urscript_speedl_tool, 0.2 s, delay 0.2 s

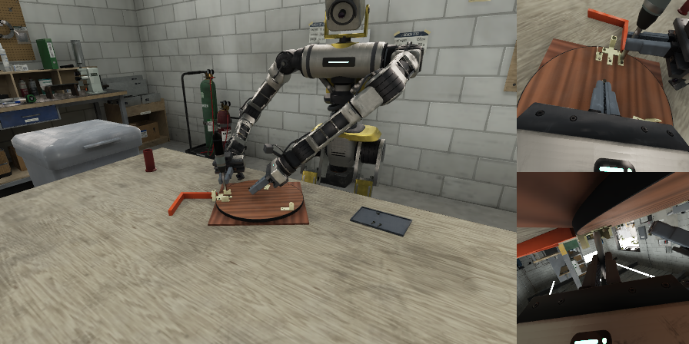R -133 411 964, -13 22 -97, 98 -9 -16, 10. L -32 430 918, -78 62 4, 5 1 100, 2. Base. Camera 481, -1 37 93, 100 4 0

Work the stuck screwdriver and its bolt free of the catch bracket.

speedl(in_tool([-0.001, -0.006, 0.003, -0.59, 0.05, -0.12]), a=5) # right
rq_move(241) # right
speedl(in_tool([0.000, 0.000, 0.000, 0.00, 0.00, 0.00]), a=5) # left
rq_move(255) # left
set_base([0.000, 0.000, 0.00])
